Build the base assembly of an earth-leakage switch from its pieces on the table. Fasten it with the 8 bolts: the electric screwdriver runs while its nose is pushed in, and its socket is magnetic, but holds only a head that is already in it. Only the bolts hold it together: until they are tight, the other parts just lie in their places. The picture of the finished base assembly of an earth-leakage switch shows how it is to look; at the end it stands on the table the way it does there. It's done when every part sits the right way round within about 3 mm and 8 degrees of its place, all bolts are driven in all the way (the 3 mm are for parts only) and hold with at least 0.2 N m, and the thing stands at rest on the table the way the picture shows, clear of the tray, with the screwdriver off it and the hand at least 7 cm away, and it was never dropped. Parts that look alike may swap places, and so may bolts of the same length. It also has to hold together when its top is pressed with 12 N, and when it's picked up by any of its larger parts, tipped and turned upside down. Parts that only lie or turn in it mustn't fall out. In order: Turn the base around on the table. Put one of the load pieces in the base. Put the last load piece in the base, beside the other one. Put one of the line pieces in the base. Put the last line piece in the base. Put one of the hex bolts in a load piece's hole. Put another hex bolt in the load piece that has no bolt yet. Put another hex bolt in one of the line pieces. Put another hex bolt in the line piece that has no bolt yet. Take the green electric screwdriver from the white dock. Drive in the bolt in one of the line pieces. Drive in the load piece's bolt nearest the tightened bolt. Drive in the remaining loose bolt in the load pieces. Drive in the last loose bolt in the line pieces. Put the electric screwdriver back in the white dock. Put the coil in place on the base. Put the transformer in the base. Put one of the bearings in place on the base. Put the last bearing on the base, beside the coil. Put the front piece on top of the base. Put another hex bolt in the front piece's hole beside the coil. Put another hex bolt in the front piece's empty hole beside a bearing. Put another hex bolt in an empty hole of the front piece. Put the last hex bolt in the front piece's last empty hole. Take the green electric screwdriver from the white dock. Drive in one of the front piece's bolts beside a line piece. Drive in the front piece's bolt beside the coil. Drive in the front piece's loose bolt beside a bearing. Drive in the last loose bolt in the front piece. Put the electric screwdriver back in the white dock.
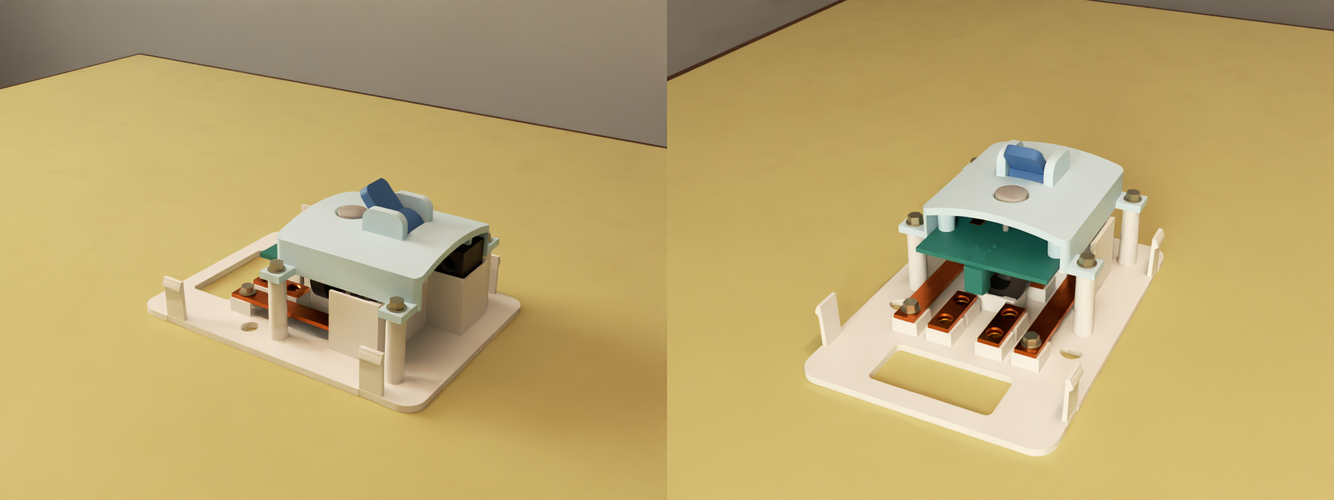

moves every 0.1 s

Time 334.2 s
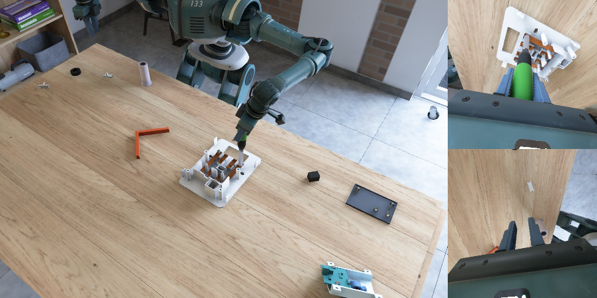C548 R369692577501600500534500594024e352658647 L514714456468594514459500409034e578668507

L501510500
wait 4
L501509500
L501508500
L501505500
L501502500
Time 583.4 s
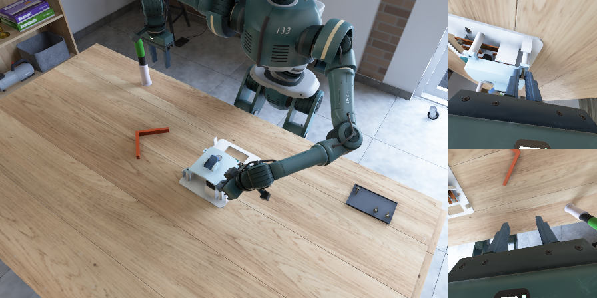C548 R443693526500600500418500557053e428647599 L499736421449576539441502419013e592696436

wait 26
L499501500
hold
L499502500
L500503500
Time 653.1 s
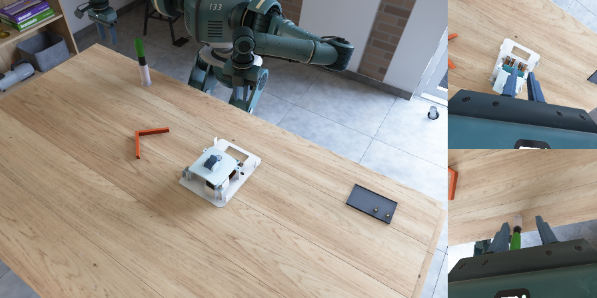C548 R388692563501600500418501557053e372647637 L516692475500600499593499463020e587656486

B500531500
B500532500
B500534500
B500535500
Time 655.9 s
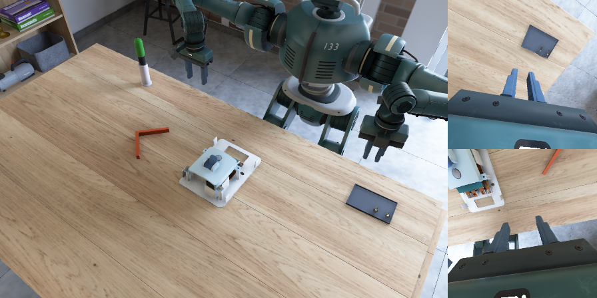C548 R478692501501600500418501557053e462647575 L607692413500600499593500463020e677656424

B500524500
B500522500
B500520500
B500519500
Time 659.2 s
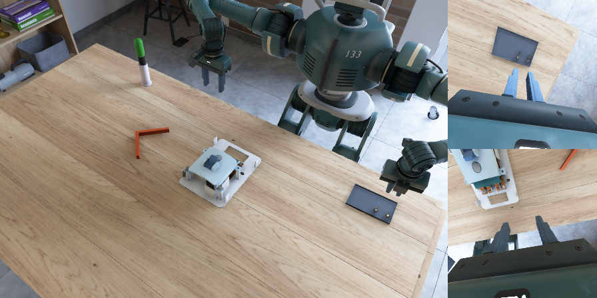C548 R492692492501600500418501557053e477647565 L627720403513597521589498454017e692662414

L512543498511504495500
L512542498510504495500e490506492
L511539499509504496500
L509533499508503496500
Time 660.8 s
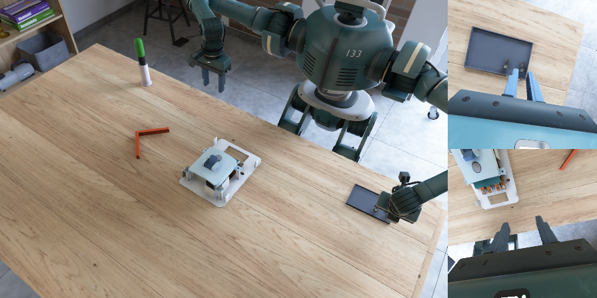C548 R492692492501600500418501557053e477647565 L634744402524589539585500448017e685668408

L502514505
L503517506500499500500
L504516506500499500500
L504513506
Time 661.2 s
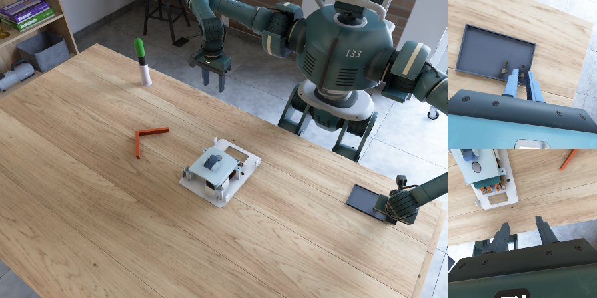C548 R492692492501600500418501557053e477647565 L635751405524588540586500449017e684670408

L503509505
L500504503
L498501502
L496500502
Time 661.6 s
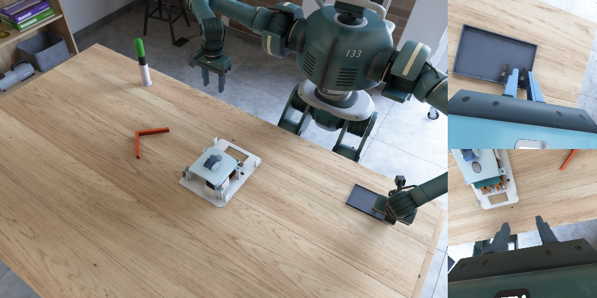C548 R492692492501600500418501557053e477647565 L635753406524588540586500449017e684670409

L495500503
L495500503
L496500502
L497500502
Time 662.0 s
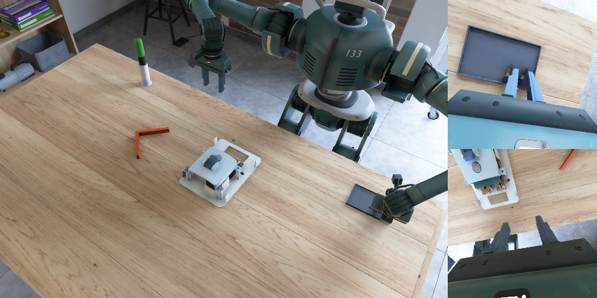C548 R492692492501600500418501557053e477647565 L633753407524588540586500449017e683671408

L498500501
hold
L499500500
hold
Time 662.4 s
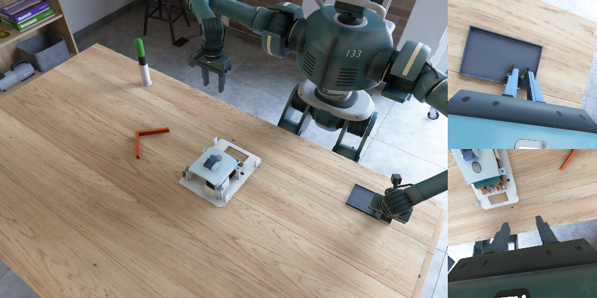C548 R492692492501600500418501557053e477647565 L633753407524588540586500449017e683671408

hold
hold
hold
hold
L501500500500502500500
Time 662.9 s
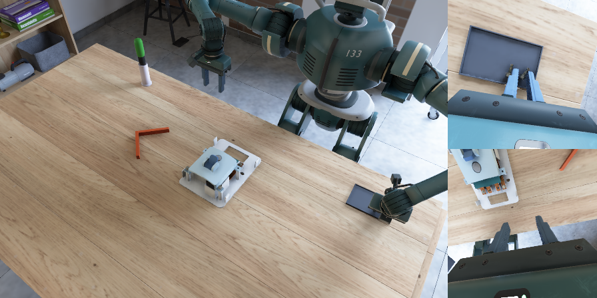C548 R492692492501600500418501557053e477647565 L633753407524588540586500449017e683671408

L501500500500506500500
L501500500500511500500e495497496
L501499499500515500500
L501498499500516500500
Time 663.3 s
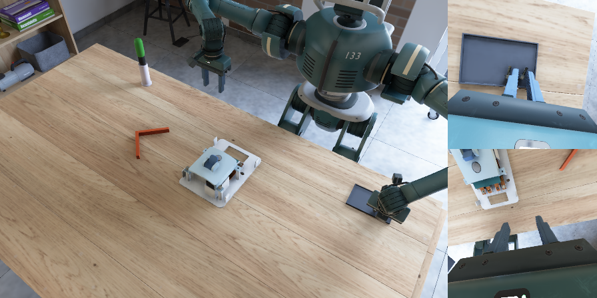C548 R492693492501600500418501557053e477648565 L633752407530588536576500435017e681670406

L501499500500517500500
L501501500500517500500
L501501500500516500500
L502500500500513500500
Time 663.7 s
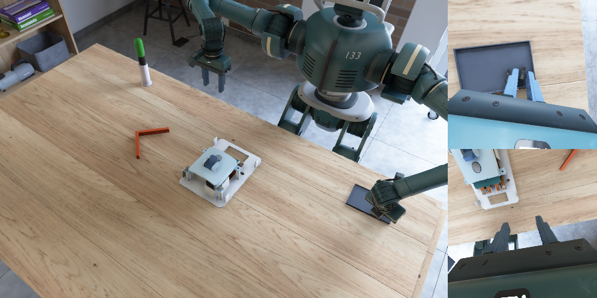C548 R492692492501600500418501557053e477648565 L634752407538588527558500419017e679670405

L502500500500509500500
L501501499
L501501498500501500500
L502500498
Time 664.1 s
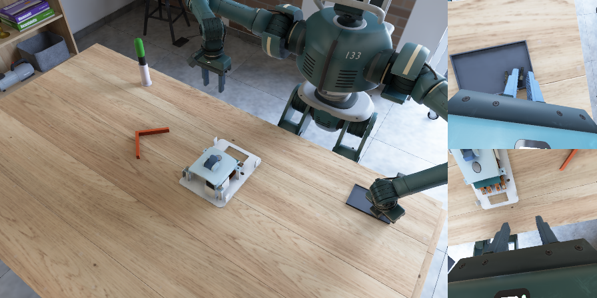C548 R492692492501600500418501557053e477648565 L634753407539588525554500416017e678670405

L502500498
L501500498
hold
hold
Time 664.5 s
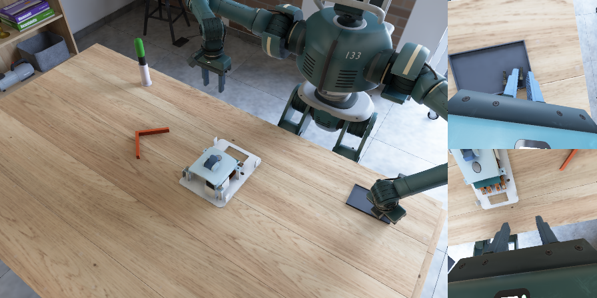C548 R492692492501600500418501557053e477648565 L635753406539588525554500416017e679670405

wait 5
L500500500500499500500
L500499500500497500500
L499499500500494500500
L499500500500492500500
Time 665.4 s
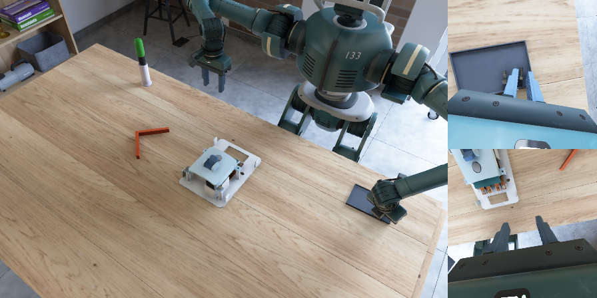C548 R492692492501600500418501557053e477648565 L634752406538588527558500418017e679670405

L499501500500492500500
L499502500500494500500
L500503500500496500500
L500504501500498500500
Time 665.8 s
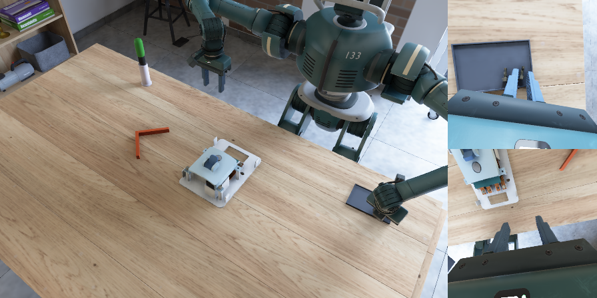C548 R492692492501600500418501557053e477648565 L634753406535588530565500424017e680671406

L500504501
L500503500
hold
hold
L500502500500500500483
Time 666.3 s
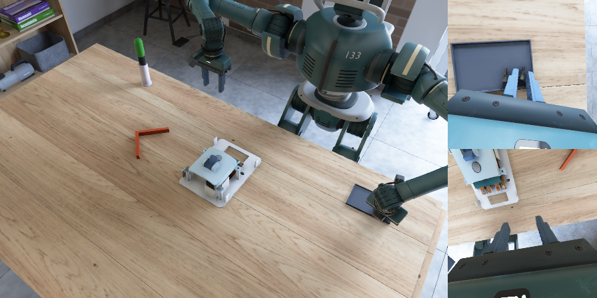C548 R492692492501600500418501557053e477648565 L634754406535588531565500424017e679671406

hold
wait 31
L500501500
L500499500
L500493500
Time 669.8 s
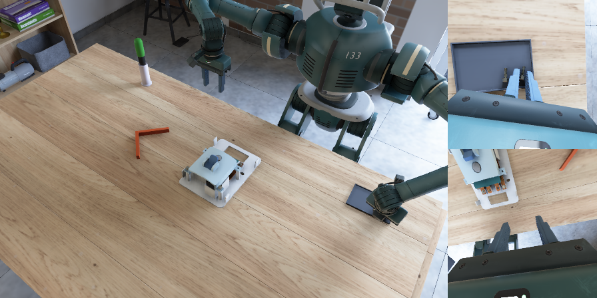C548 R492693492501600500418501557053e477648565 L634754406535588531565500424013e679671405

L499486501500499500500
L496481502499495500500
L492479503498490499500
L487481504497485498500
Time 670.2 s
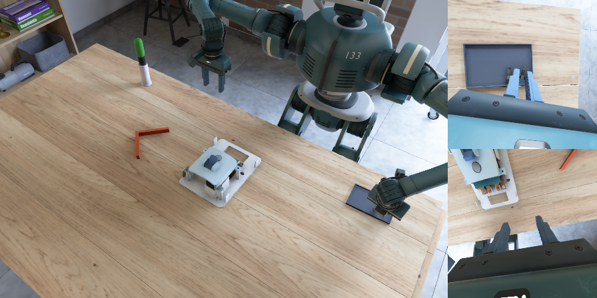C548 R492692492501600500418501557053e477648565 L632747407533589532571499429013e681669406

L482486505497480498500
L478492507497475497500
L475496508496472497500
L474498508496471496500e490498495
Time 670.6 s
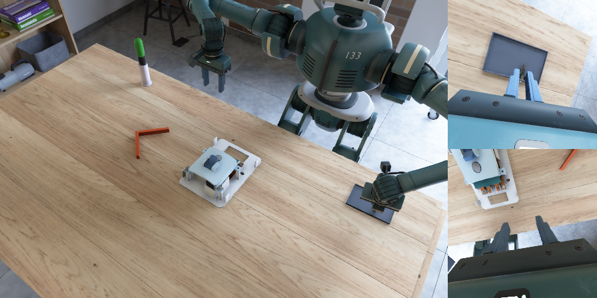C548 R492692492501600500418501557053e477648565 L624742410525589537590492458013e679668405

L474498508497471496500
L474498508498471496500
L474498509499471496500
L474497508500471495500
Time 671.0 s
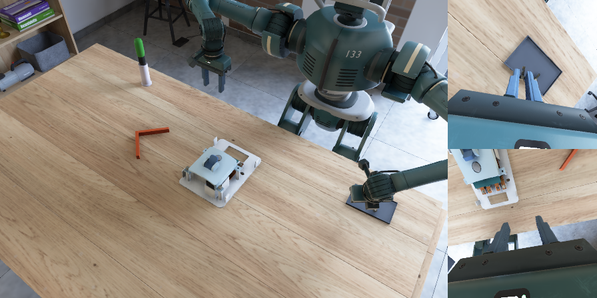C548 R492693492501600500418501557053e477647565 L613741413514589542599485499013e675668403

L474497508500471494500
L474497509501471494500e490498496
Re500503500 L474497509502471494500
L474497508503471493500e490499496
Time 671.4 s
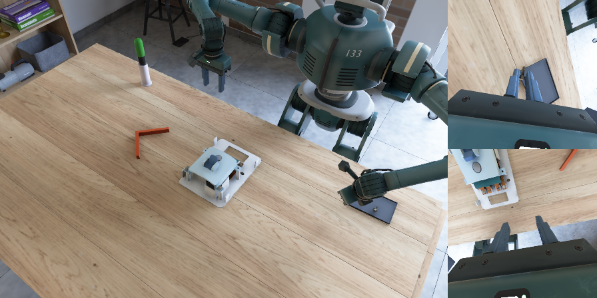C548 R492692492501600500418501557053e477647565 L602740417503588547589476539013e671669401

L474497508504471493500
L474496508504471493500
L475498509505472493500
L475496508506472492500
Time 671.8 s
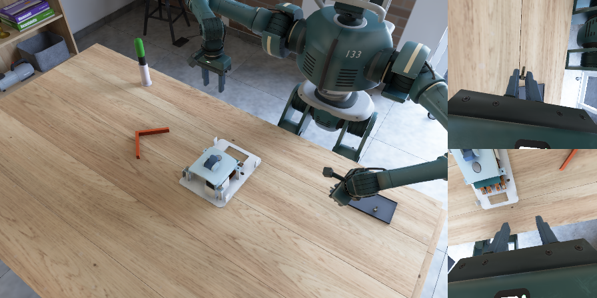C548 R492692492501600500418501557053e477647565 L591739420491585552562464570013e666669400

L475496508507472492500e489499497
L474497508508473492500
L474497508509473492500
L474497508509473491500
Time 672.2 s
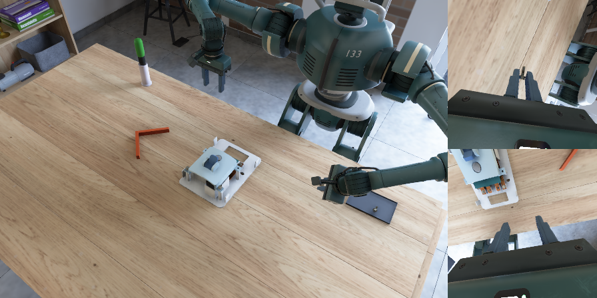C548 R492692492501600500418501557053e477647565 L580737424480581556526450582013e662669399

L475497508510474491500
L475497508511474491500
L475497508512474491500e487499497
L474496508513475490500
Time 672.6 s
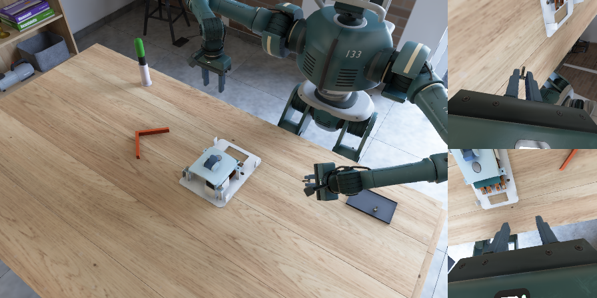C548 R492693492501600500418501557053e477648565 L569736427469575558487436576013e657669397

L474496507513476490500
L474495507514476490500
L475497508515476490500
L474496508515477490500
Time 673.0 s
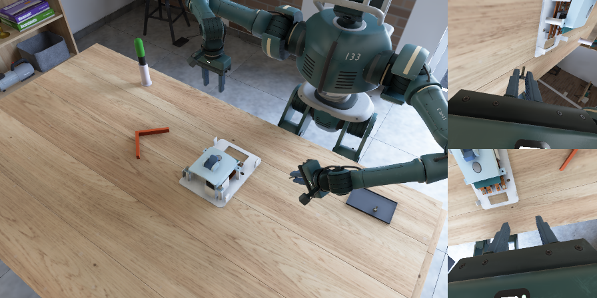C548 R492692492501600500418501557053e477649565 L558734430458568560453427550013e651670397

L475496507516478490500
L475496507517478490500
L475496507517478490500
L475496507518479490500
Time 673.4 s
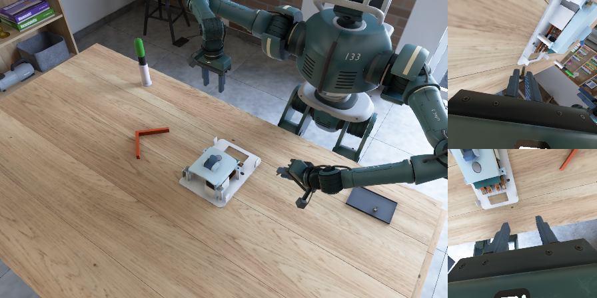C548 R492692492501600500418501557053e477649565 L547733433448560561432428513013e645671396

L475496508519480490500
L474495508520481490500
L474495507520481490500
L475495507520482490500
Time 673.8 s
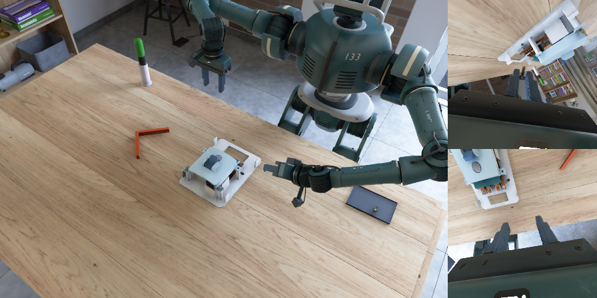C548 R492692492501600500418501557053e477649565 L536731436439551561424441473013e638673396

L476496507521482490500
L475496507522483491500
L475496507522484491500
L476497507522485491500
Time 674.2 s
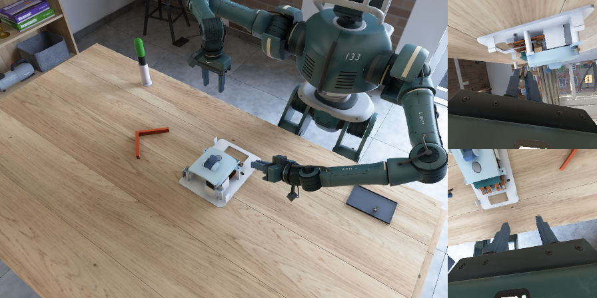C548 R492692492501600500418501557053e477649565 L525729439431541559428466439013e632677398

L476497507522485491500
L479501506520488492500
L483505504516490494500
L489509503512493496500
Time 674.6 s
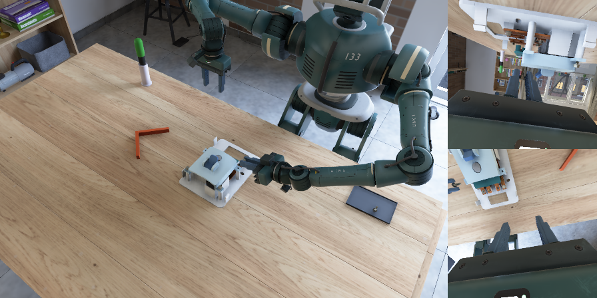C548 R492692492501600500418501557053e477649565 L516730442424533557439495421013e626683400

L493510502507496497500
L497509501503498499500
L499507501
L500504500500500500500
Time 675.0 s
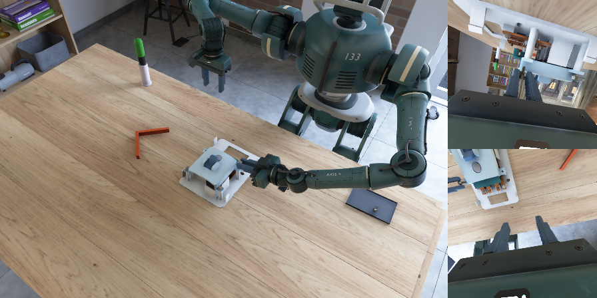C548 R492692492501600500418501557053e477649565 L514733442423530556442502419013e625687401

hold
hold
hold
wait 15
L500501500
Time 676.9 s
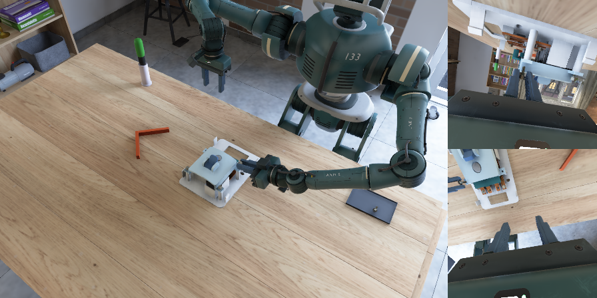C548 R492692492501600500418501557053e477649565 L514734442423531556442502419013e625687401

hold
L500502500
L500504499
L500505499500500499500
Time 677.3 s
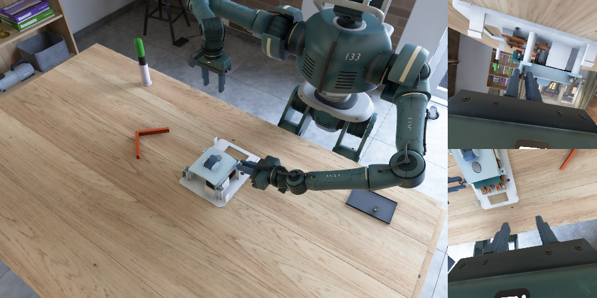C548 R492692492501600500418501557053e477649565 L515735442423531556442502419013e625688401

L500504498499499499500
L500503498499499499500
L501502499498500497500
L500501500496500495500
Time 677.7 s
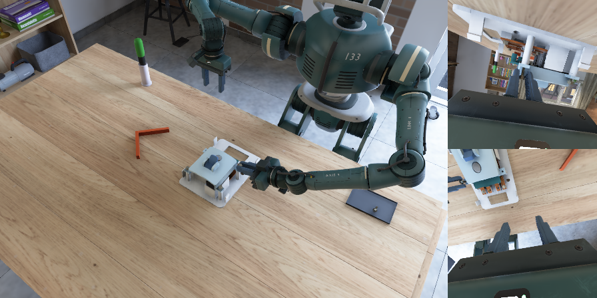C548 R492692492501600500418501557053e477649565 L514736441424535555442502418013e624687401

L499501501493500490500
L499501502491500487500
L499501501490501485500
L499501501490501485500
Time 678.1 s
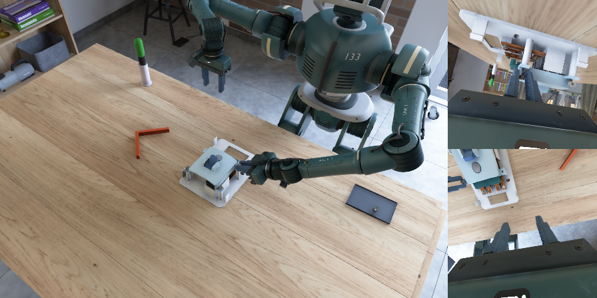C548 R492693492501600500418501557053e477649565 L514736442432555549442502418013e615670401

L498500501491500488500
L499500501494500492500
L499500500497500496500
hold
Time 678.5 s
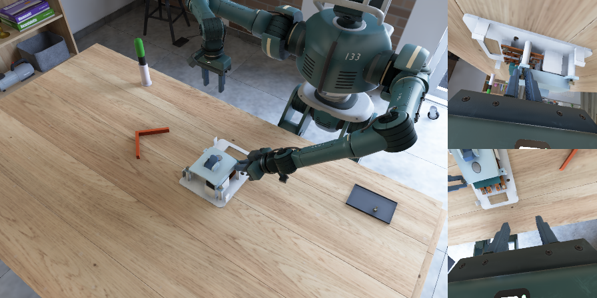C548 R492692492501600500418501557053e477649565 L513736442439565545443502418013e607657406

hold
hold
hold
hold
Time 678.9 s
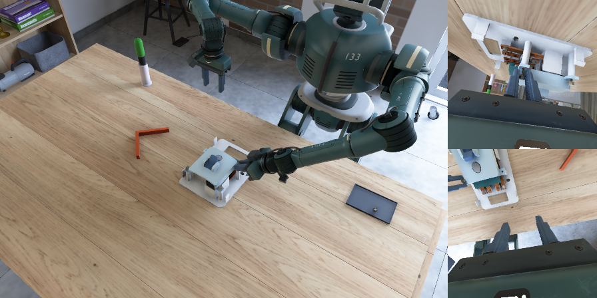C548 R492692492501600500418501557053e477649565 L513736442438565545443502418013e606656406

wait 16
L500500501
hold
L500501500
L500502500
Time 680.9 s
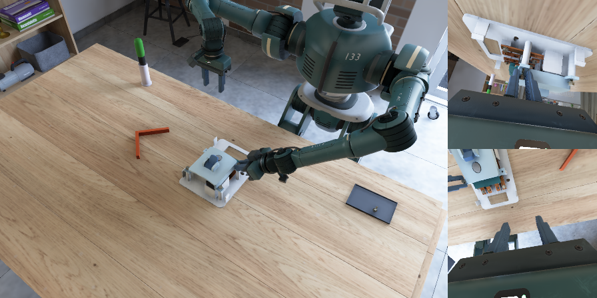C548 R492692492501600500418501557053e477649565 L513737442438565545443502418013e606656406

L500503500
hold
L500501500
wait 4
L500500500500500500514
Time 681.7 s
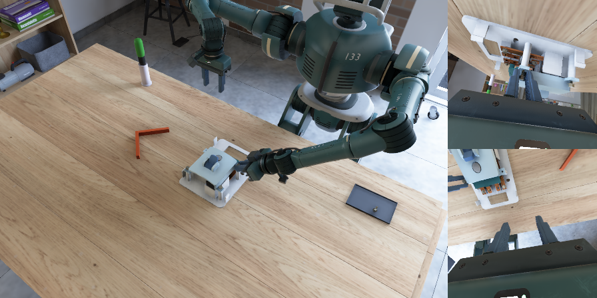C548 R492692492501600500418501557053e477649565 L513737442438565545443502418013e606657406

L500500500500500500506
hold
hold
L501500500
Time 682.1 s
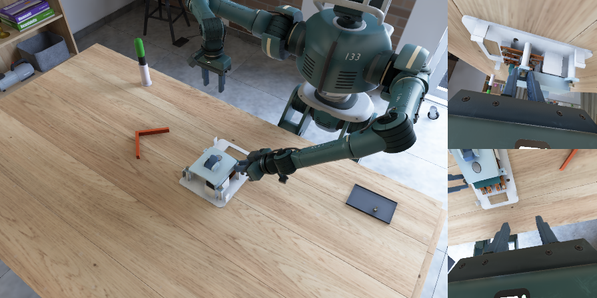C548 R492692492501600500418501557053e477649565 L513737442438565545443502418019e606657406

L501498499
L502496498
L504493497
L507488495
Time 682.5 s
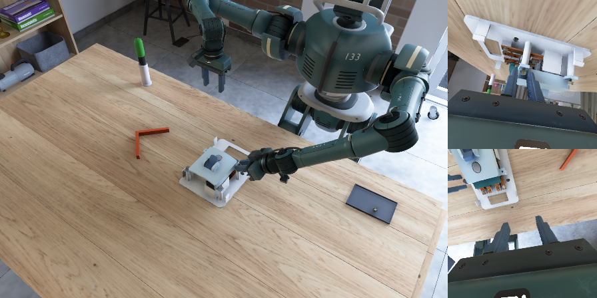C548 R492692492501600500418501557053e477649565 L514736442438565545443502418019e607656405

L510483493
L510483493
L508486494
L505492497
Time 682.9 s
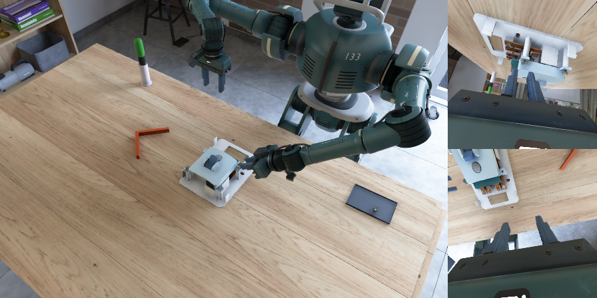C548 R492692492501600500418501557053e477649565 L518729439438565545443502418019e612650404

L502496499
hold
hold
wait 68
L500500499500500500503
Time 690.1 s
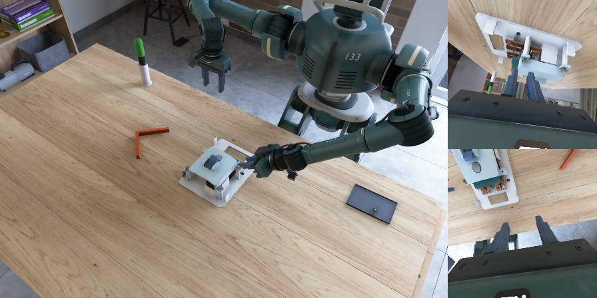C548 R492692492501600500418501557053e477649565 L519728439438565545443502418019e613649404

L501501499498502501500
L504501498497504501496
L509502498494508502500
L513502497491513504500
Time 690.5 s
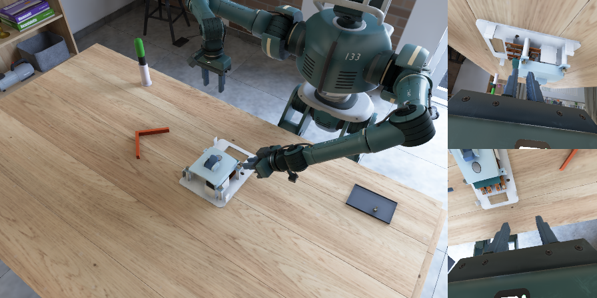C548 R492692492501600500418501557053e477649565 L521729438440566545438497422018e614649404

L518503495487518506500
L521504493485521507500
L523504493484523508500
L524504493485525508500
